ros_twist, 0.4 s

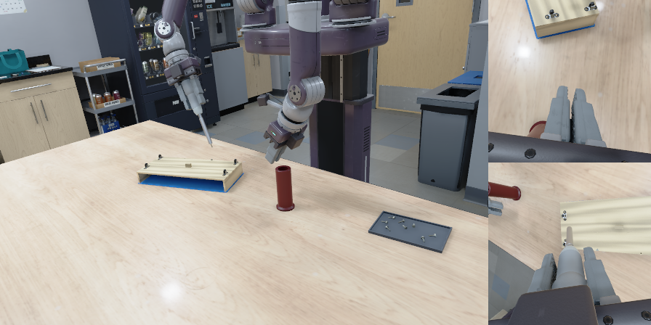R 432 -102 242, 3 44 -90, 53 -77 -35, 35. L 391 165 118, -2 -55 -84, -100 2 1, 8. Base. Camera 1031 804 487, -59 -70 -39, -73 67 -10

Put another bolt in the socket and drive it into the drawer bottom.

right_twist: {linear: {x: 0.003, y: -0.101, z: -0.020}, angular: {x: -0.57, y: 0.06, z: -0.13}}
right_gripper: {position: 0.000}
left_twist: {linear: {x: -0.029, y: 0.225, z: -0.014}, angular: {x: 0.29, y: -0.04, z: -0.01}}
left_gripper: {position: 0.009}
cmd_vel: {linear: {x: 0.000, y: 0.000}, angular: {z: 0.000}}
